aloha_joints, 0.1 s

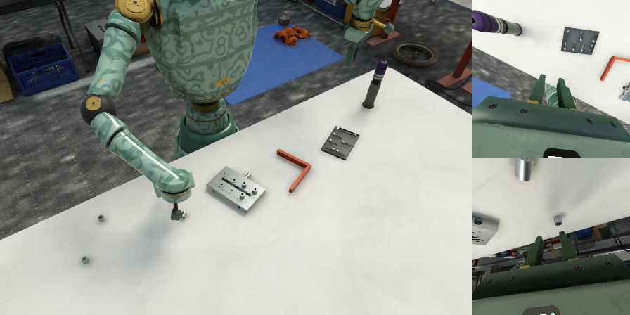R joints 60 47 -74 70 143 -131 83, 382 -332 57, -64 17 -75, -24 -97 -2, 32. L joints 58 69 -39 119 138 -139 113, 400 360 267, 0 0 -100, 30 -95 0, 24. Torso joints 333. Base. Camera 1048 -539 911, -56 37 -74, 55 83 0
[1.018, 1.201, -0.689, 2.071, 2.404, -2.423, 1.979, 0.22, 1.050, 0.814, -1.294, 1.224, 2.491, -2.283, 1.450, 0.29, 0.333, 0.000, 0.000, 0.000]

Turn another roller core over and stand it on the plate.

[1.018, 1.202, -0.689, 2.071, 2.404, -2.423, 1.979, 0.22, 1.025, 0.787, -1.312, 1.104, 2.512, -2.312, 1.397, 0.29, 0.333, 0.000, 0.000, 0.000]
